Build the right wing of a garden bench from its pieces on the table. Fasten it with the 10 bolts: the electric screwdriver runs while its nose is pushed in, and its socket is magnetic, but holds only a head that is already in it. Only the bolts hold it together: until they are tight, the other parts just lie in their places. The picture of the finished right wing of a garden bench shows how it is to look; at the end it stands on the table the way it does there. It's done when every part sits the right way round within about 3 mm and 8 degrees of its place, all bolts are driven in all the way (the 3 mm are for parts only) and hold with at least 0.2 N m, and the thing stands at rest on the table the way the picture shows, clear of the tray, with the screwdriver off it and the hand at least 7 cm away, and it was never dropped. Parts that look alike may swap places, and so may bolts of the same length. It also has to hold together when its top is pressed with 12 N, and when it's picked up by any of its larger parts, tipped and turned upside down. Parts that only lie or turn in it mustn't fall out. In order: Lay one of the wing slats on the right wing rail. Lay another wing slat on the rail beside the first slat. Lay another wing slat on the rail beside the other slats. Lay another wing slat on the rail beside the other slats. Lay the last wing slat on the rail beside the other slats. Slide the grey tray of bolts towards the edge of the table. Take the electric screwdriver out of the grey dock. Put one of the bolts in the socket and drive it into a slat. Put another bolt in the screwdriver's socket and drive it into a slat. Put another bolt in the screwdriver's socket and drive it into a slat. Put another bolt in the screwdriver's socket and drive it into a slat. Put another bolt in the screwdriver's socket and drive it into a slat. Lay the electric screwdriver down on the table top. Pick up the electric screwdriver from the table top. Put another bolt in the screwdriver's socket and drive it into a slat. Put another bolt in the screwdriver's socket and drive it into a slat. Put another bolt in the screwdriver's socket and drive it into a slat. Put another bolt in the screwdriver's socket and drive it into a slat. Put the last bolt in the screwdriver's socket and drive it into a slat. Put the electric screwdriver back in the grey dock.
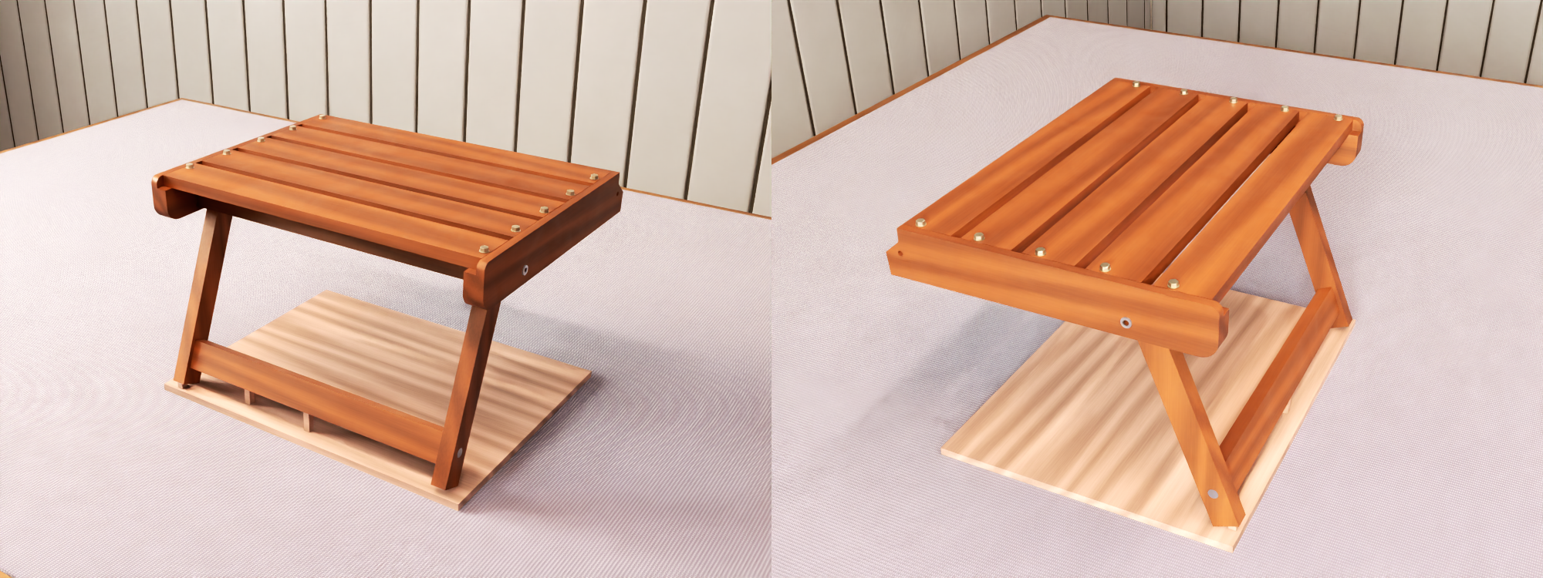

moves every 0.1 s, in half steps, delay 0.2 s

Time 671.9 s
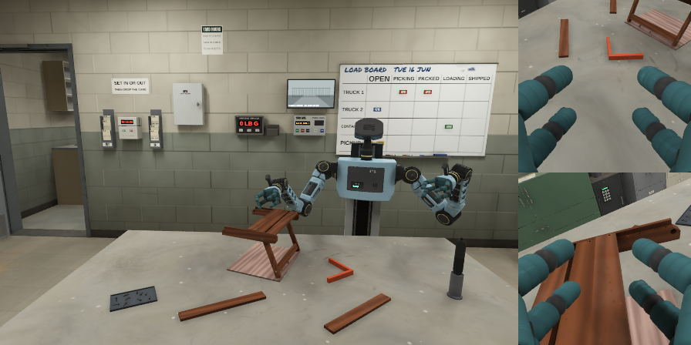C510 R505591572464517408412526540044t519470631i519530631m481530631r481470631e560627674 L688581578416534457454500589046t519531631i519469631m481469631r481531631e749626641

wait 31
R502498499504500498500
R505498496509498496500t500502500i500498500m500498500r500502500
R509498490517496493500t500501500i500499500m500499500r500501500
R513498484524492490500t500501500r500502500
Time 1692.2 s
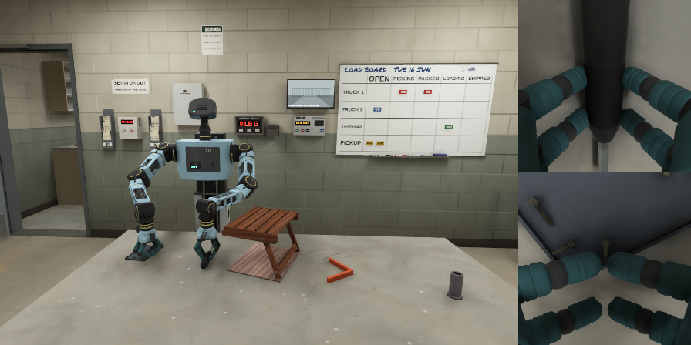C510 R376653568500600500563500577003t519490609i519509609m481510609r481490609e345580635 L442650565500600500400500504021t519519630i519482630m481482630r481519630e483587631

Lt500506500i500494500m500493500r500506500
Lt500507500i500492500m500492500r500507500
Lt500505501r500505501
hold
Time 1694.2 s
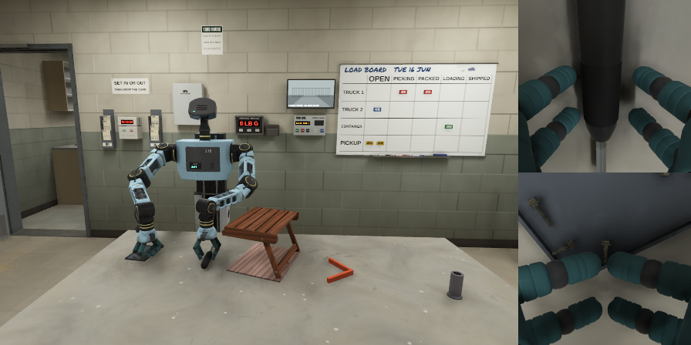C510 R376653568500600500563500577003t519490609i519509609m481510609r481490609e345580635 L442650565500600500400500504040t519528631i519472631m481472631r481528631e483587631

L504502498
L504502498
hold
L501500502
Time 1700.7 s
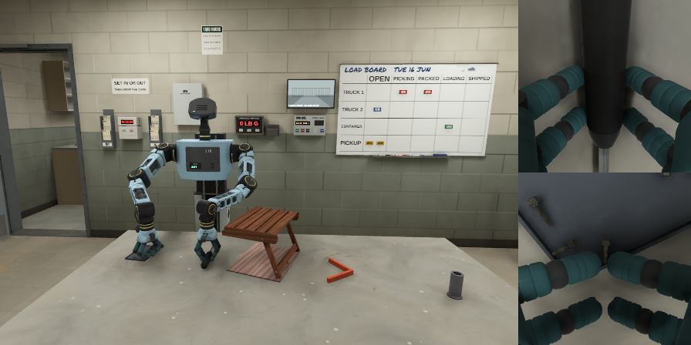C510 R376653568500600500563500577003t519490609i519509609m481510609r481490609e345580635 L443651565500600500400500504028t519522630i519478631m481478631r481522631e482587630

Lt500504501i500495500m500495500r500505500
Lm500498500r500502500
hold
hold
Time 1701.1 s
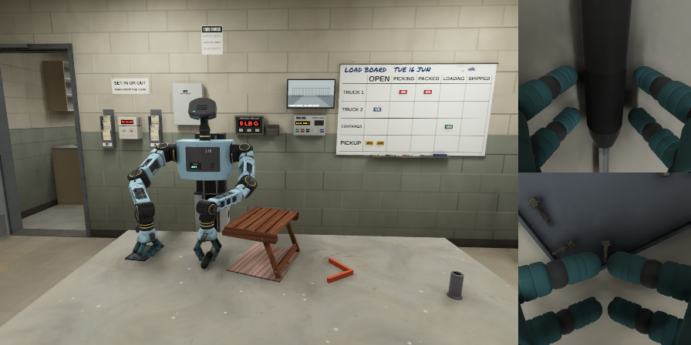C510 R376653568500600500563500577003t519490609i519509609m481510609r481490609e345580635 L443651565500600500400500504040t519528631i519472631m481472631r481528631e482587630

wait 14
Lt500499500i500501500m500501500r500499500
L501500502t500488500i500512500m500512500r500488500
hold
Lt500489500i500511500m500511500r500489500
Lt500493497i500511496m500511496r500489496
Lt500483492i500526488m500526487r500475488
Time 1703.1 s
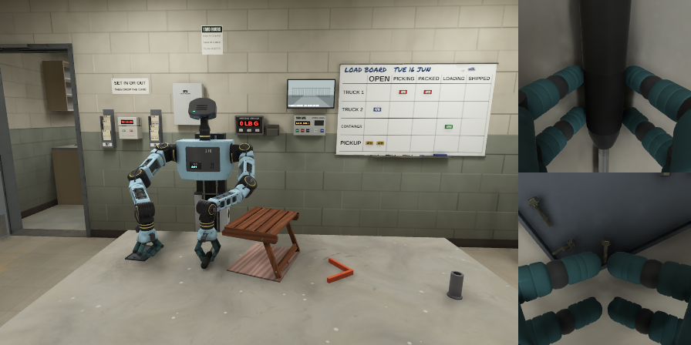C510 R376653568500600500563500577003t519490609i519509609m481510609r481490609e345580635 L443651564500600500400500504026t519520632i519479632m481479632r481521632e482587630

Lt500477488i500535481m500535480r500466481
Lt500478489i500532482m500533482r500468482
Lt500476488i500535479m500536479r500465479
Li500536478r500465479
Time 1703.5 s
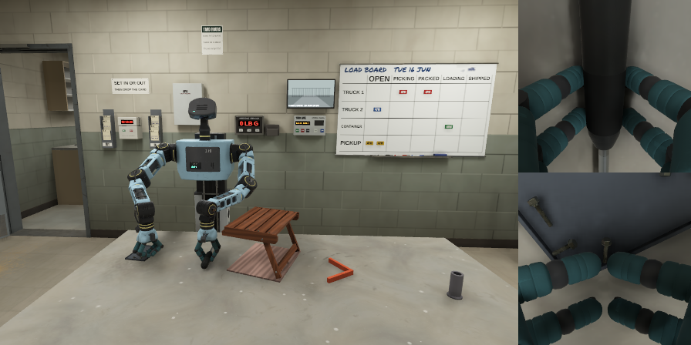C510 R376653568500600500563500577003t519490609i519509609m481510609r481490609e345580635 L443652564500600500400500504023t519519630i519480631m481480631r481519631e482587630

Lm500537478
Lr500465479
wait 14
Lt500477489
hold
hold
hold
hold
hold
hold
hold
hold
hold
Lm500537477
hold
hold
hold
Lm500537478
Lr500464479
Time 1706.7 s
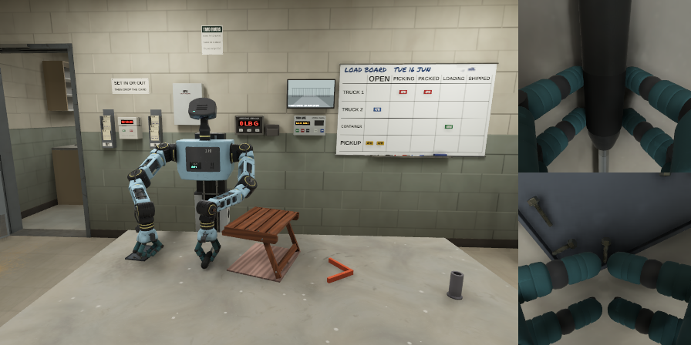C510 R376653568500600500563500577003t519490609i519509609m481510609r481490609e345580635 L443652564500600500400500504023t519519630i519480630m481480631r481519630e482587630

hold
hold
hold
hold
hold
Lt500477490
hold
hold
hold
hold
hold
hold
hold
hold
hold
Li500536478m500537477
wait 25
Lt500478490
hold
hold
hold
hold
hold
hold
hold
hold
hold
Lr500464478
hold
hold
R499498503497502499500t500499500i500501500m500501500r500499500
R497498503495504493500
R496500506491508489500t500498500i500502500m500502500r500498500
R494502507486512482500
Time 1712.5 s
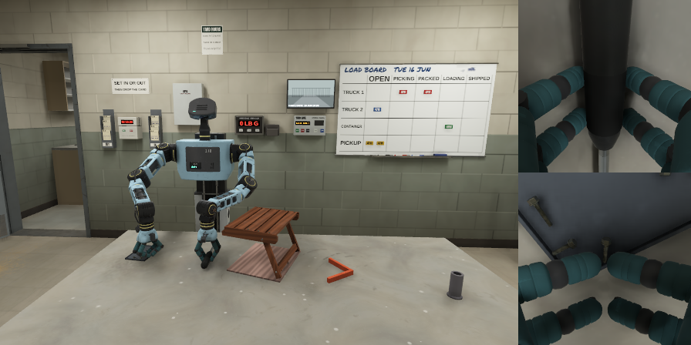C510 R376653567501600500564500577004t519490609i519510609m481510609r481490609e343580635 L443652564500600500400500504023t519520630i519481630m481481631r481520630e482587630

R494504507484512483500
R496506506488510486500
R498506505
R500504504496502495500
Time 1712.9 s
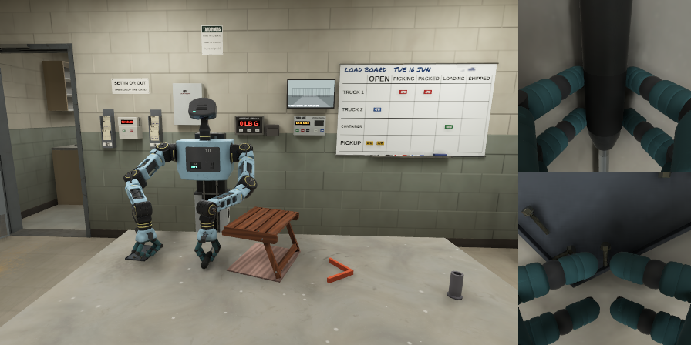C510 R375654568509599492568500573007t519488609i519511609m481512609r481488609e336582639 L443652564500600500400500504023t519520630i519481630m481481631r481520630e482587630

R502504504
hold
Lt500478491
R499498503
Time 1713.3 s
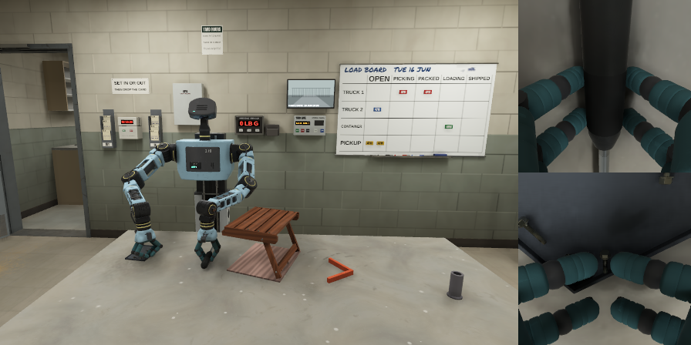C510 R375655568512599489570500572007t519488609i519511609m481512609r481488609e334583640 L443652564500600500400500504023t519520630i519481630m481481631r481520630e482587630

Rt500505500i500495500m500495500r500505500
hold
Rt500505500r500505500
Ri500499500m500495500r500505500
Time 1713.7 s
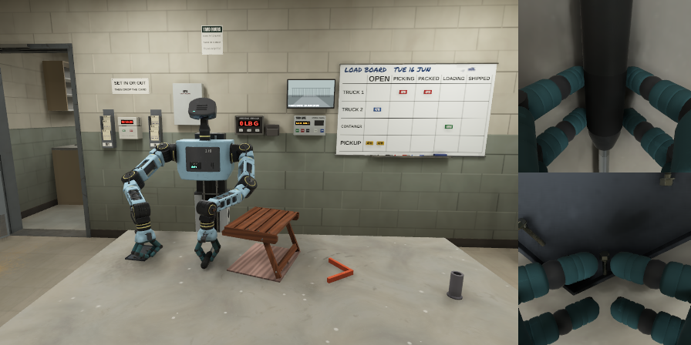C510 R375655568512599489570500572003t519490609i519510609m481510609r481490609e334583640 L443652564500600500400500504023t519520630i519481630m481481630r481520630e482587630

Rt500501499i500498499m500499499r500501499
Ri500498498
Rt500502499i500496498m500498498r500502498
hold
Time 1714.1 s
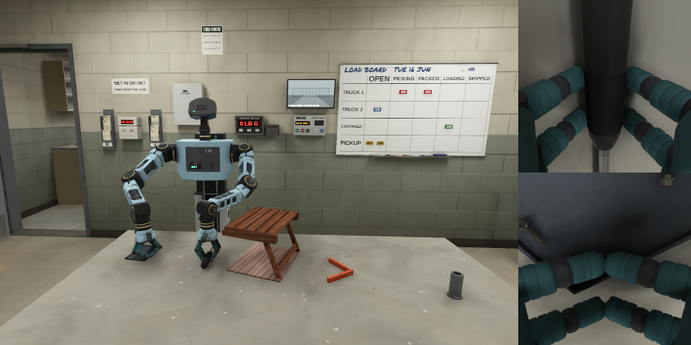C510 R375655568512599489570500572000t519493609i519508609m481507609r481493609e334583640 L443652564500600500400500504023t519520630i519481630m481481630r481520630e482587630

Ri500497499
hold
hold
hold
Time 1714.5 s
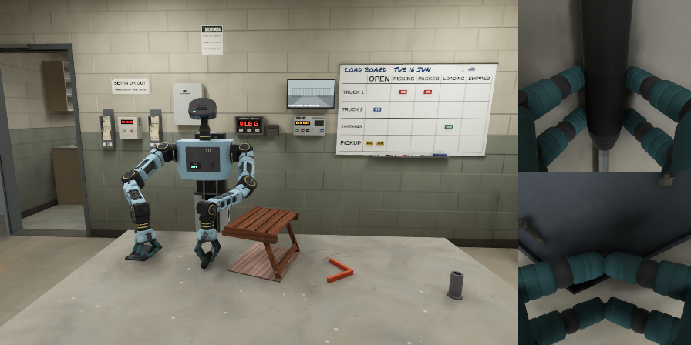C510 R375655568512599489570500572000t519493609i519507609m481507608r481494608e334583640 L443652564500600500400500504023t519520630i519481630m481481630r481520630e482587630

hold
R498500505 Lr500463478
R496500506
R491498510
R488498514
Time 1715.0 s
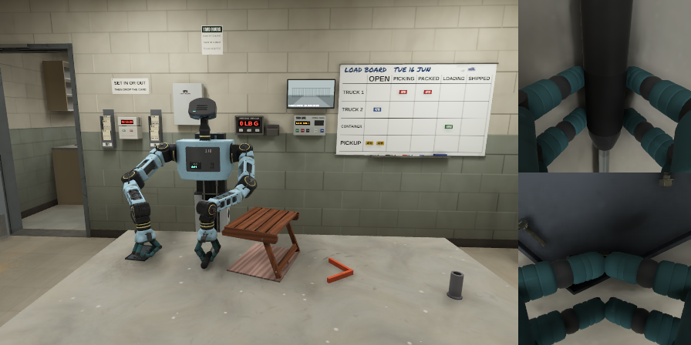C510 R375655568512599489570500572000t519493609i519507609m481507608r481494609e334583640 L443652564500600500400500504023t519520630i519481630m481481630r481520631e482587630

R487498516
R485500517
R485500517
R484500518
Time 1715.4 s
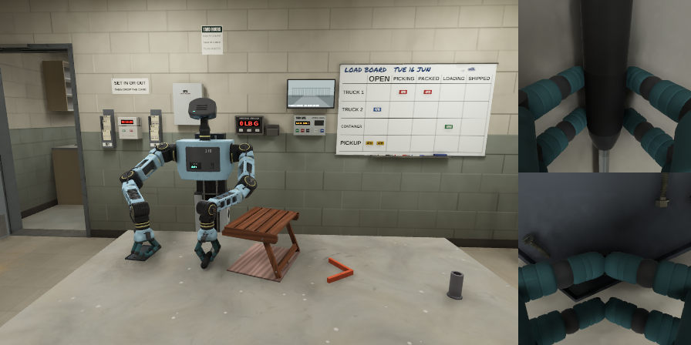C510 R373655570512599489570500572000t519493609i519507609m481507608r481494609e331583642 L443652564500600500400500504023t519520630i519481630m481481630r481520631e482587630

R485500517
R485500517
R485500517
R485500517
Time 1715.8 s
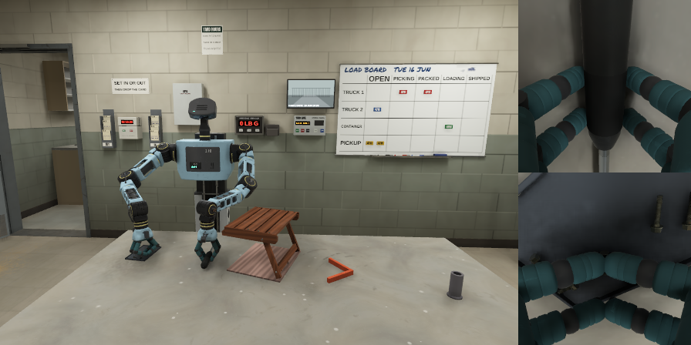C510 R370655573512599489570500572000t519493609i519507609m481507608r481494609e328583644 L443652564500600500400500504023t519520630i519481630m481481630r481520631e482587630

R485500515
R485500515
R485500515
R489500515
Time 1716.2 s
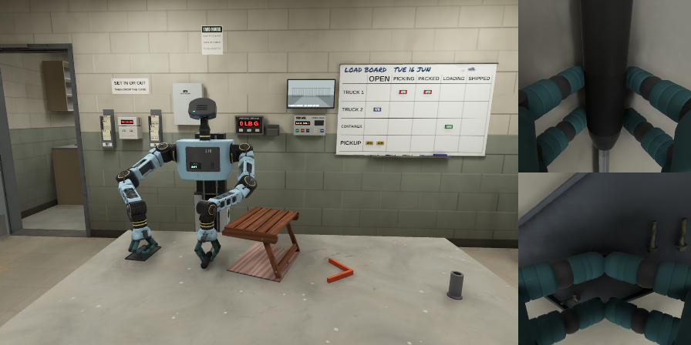C510 R368655575512599489570500572000t519493609i519507609m481507608r481494609e325583646 L443652564500600500400500504023t519520630i519481630m481481630r481520631e482587630

R490500513
Rt500501499i500498499m500499499r500501499
Rt500501500i500499500m500499500r500501500
Rt500498500i500502500m500502500r500498500
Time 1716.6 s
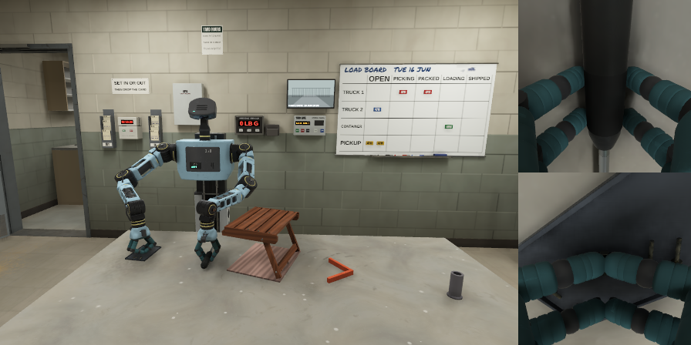C510 R366655577512599489570500572000t519493609i519507609m481507608r481494609e322583648 L443652564500600500400500504023t519520630i519481630m481481630r481520631e482587630

Rt500496500i500504500m500504500r500496500
Rt500495500i500505500m500504500r500495500
hold
Ri500502500m500502500 Lr500463477
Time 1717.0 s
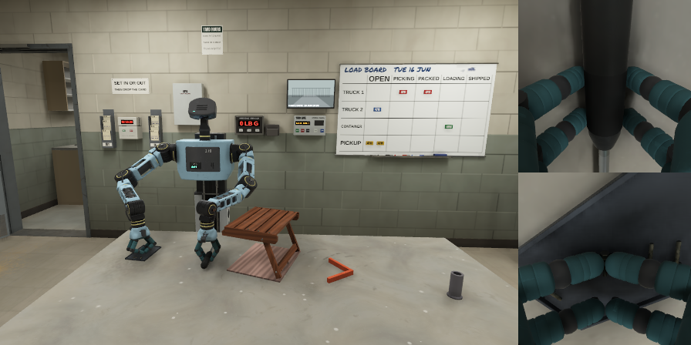C510 R365655577512599489570500572004t519490609i519510609m481510609r481491609e322583648 L443652564500600500400500504023t519520630i519481630m481481630r481520631e482587630

Rt500499500
Rm500501500
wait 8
R501496502
R501494502501500502500
R501490502504500505500
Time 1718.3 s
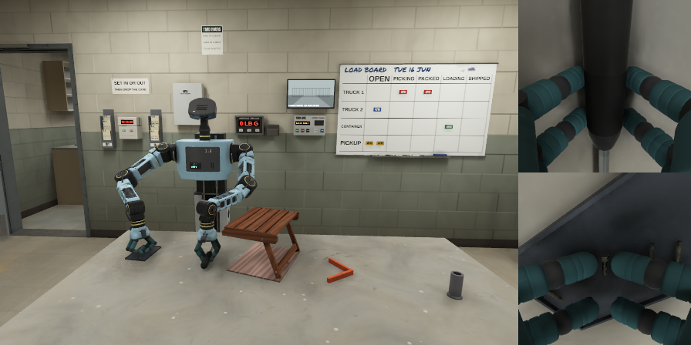C510 R365655577512599489570500572008t519488609i519512609m481512609r481488609e322583648 L443652564500600500400500504023t519520630i519481630m481481630r481520630e482587630

R501488502508500508500t500501500
R503490501512500512500t500502498i500497498m500497498r500503498
R504492500515502515500t500504498i500495497m500495497r500505497
R503496501513502516500t500504497i500493496m500493496r500507496
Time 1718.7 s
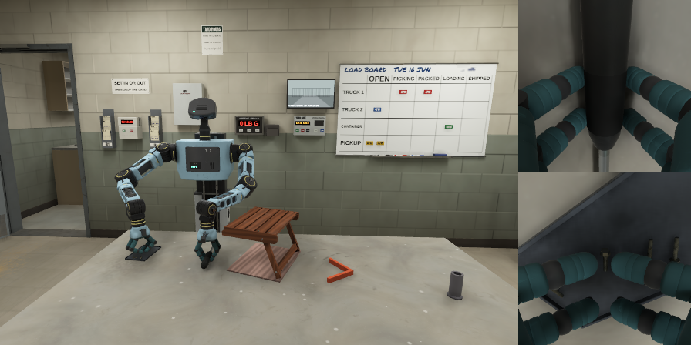C510 R365654577508599493570499572007t519489609i519512609m481511609r481489609e324582646 L443652564500600500400500504023t519520630i519481630m481481630r481520630e482587630

R503496501511500511500
R501496502505500507500t500499501i500502502m500502502r500498502
R501498502503500503500t500498502
Rm500503503r500497503
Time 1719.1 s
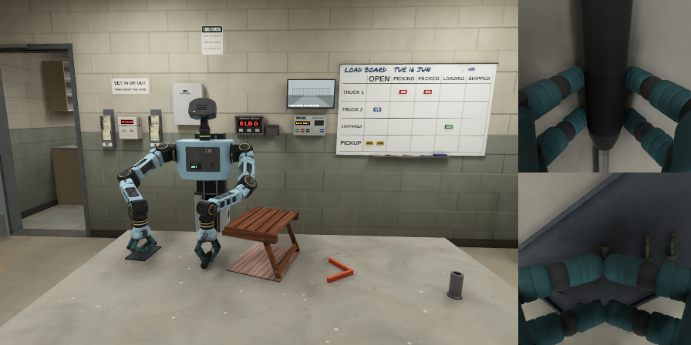C510 R366653577501600500570499571000t519492607i519506606m481507606r481493606e329581642 L443652564500600500400500504023t519520630i519481630m481481630r481520630e482587630

hold
hold
hold
hold
hold
hold
hold
Li500535479
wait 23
Lt500478492
hold
R503502501498498501500
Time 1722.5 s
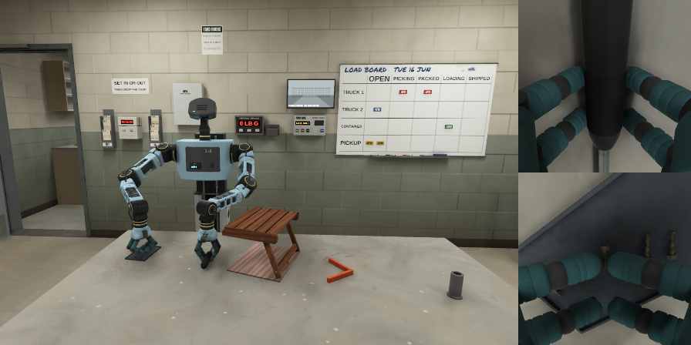C510 R366653577501600500570499571003t519490609i519510609m481510609r481490609e329581642 L443652564500600500400500504023t519520630i519481630m481481630r481520630e482587630

R503506501 Lt500478491
R504512500498496501500
R503514501
R503514501 Lr500462476
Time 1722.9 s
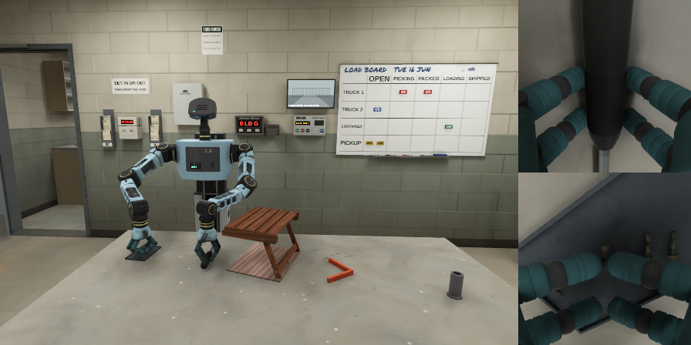C510 R366654577500600500570500572003t519490609i519510609m481510609r481490609e330582642 L443652564500600500400500504023t519520631i519481630m481481630r481520631e482587630

R503510501500498500500
R503506501
R501504502
hold
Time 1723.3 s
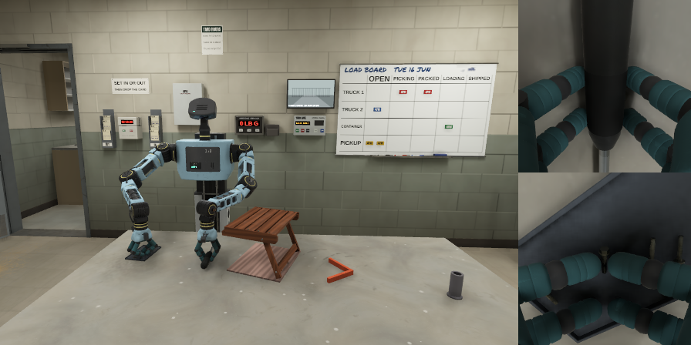C510 R366656577500600500568500573003t519490609i519510609m481509609r481491609e331582642 L443652564500600500400500504023t519520631i519481630m481481630r481520630e482587630

Rt500500501m500501501
Rt500504501i500496501m500496501r500504501
hold
Rt500504501i500496501m500495501r500505501
Rt500501499i500498499m500498499r500502499
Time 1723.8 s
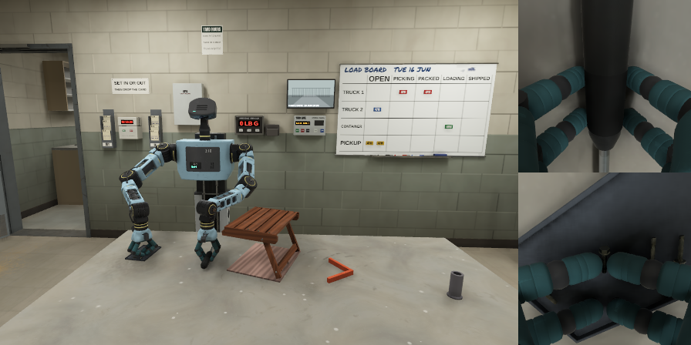C510 R366656576500600500568500573000t519493609i519507609m481507609r481493609e331583642 L443652565500600500400500504023t519520631i519481630m481481630r481520630e482587630

Rt500502498i500497497m500497497r500504497
Rt500503498i500496497m500495497r500505497
hold
Rt500502500i500497500
